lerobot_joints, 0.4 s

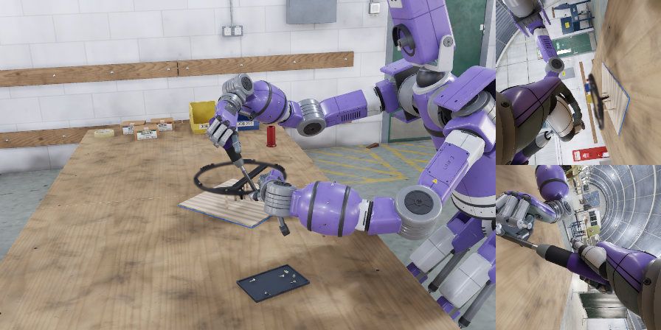R joints 102 10 -36 63 76 -64 -78, 713 32 284, 65 25 -72, -15 97 21, 0, tips 66 95 79, 21 40 86, 5 32 75, -11 26 59. L joints 81 34 -46 73 130 -66 -145, 598 38 158, 56 -74 -36, 73 65 -21, 0, tips 18 -39 106, 19 -51 108, 7 -45 62, -10 -43 56. Torso joints 362. Base. Camera 765 1236 646, -12 -94 -32, -99 14 -4
{"right_j1.pos": 102.3, "right_j2.pos": 10.4, "right_j3.pos": -36.1, "right_j4.pos": 62.7, "right_j5.pos": 75.5, "right_j6.pos": -64.2, "right_j7.pos": -77.7, "right_grip.pos": 0, "right_thumb_x.pos": 65.9, "right_thumb_y.pos": 95.5, "right_thumb_z.pos": 78.8, "right_index_x.pos": 21.0, "right_index_y.pos": 39.7, "right_index_z.pos": 86.4, "right_middle_x.pos": 5.0, "right_middle_y.pos": 31.9, "right_middle_z.pos": 74.8, "right_ring_x.pos": -11.0, "right_ring_y.pos": 25.6, "right_ring_z.pos": 59.1, "left_j1.pos": 81.4, "left_j2.pos": 33.6, "left_j3.pos": -45.9, "left_j4.pos": 73.4, "left_j5.pos": 130.2, "left_j6.pos": -66.3, "left_j7.pos": -145.4, "left_grip.pos": 0, "left_thumb_x.pos": 18.0, "left_thumb_y.pos": -39.0, "left_thumb_z.pos": 106.1, "left_index_x.pos": 19.2, "left_index_y.pos": -51.0, "left_index_z.pos": 107.7, "left_middle_x.pos": 6.9, "left_middle_y.pos": -45.0, "left_middle_z.pos": 62.2, "left_ring_x.pos": -10.4, "left_ring_y.pos": -42.8, "left_ring_z.pos": 56.0, "t1.pos": 361.8, "forward.pos": 0.0, "left.pos": 0.0, "turn_left.pos": 0.0}

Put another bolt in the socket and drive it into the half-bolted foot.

{"right_j1.pos": 102.5, "right_j2.pos": 10.4, "right_j3.pos": -36.1, "right_j4.pos": 62.6, "right_j5.pos": 75.7, "right_j6.pos": -64.5, "right_j7.pos": -77.5, "right_grip.pos": 0, "right_thumb_x.pos": 64.0, "right_thumb_y.pos": 95.7, "right_thumb_z.pos": 79.8, "right_index_x.pos": 21.1, "right_index_y.pos": 39.1, "right_index_z.pos": 78.6, "right_middle_x.pos": 5.5, "right_middle_y.pos": 34.4, "right_middle_z.pos": 65.8, "right_ring_x.pos": -11.0, "right_ring_y.pos": 29.8, "right_ring_z.pos": 52.6, "left_j1.pos": 86.6, "left_j2.pos": 33.4, "left_j3.pos": -49.8, "left_j4.pos": 71.7, "left_j5.pos": 127.4, "left_j6.pos": -69.7, "left_j7.pos": -137.1, "left_grip.pos": 0, "left_thumb_x.pos": 19.9, "left_thumb_y.pos": -50.6, "left_thumb_z.pos": 100.0, "left_index_x.pos": 22.2, "left_index_y.pos": -39.1, "left_index_z.pos": 98.0, "left_middle_x.pos": 6.9, "left_middle_y.pos": -45.0, "left_middle_z.pos": 62.2, "left_ring_x.pos": -10.3, "left_ring_y.pos": -42.1, "left_ring_z.pos": 56.2, "t1.pos": 361.8, "forward.pos": 0.2, "left.pos": 0.1, "turn_left.pos": 0.0}
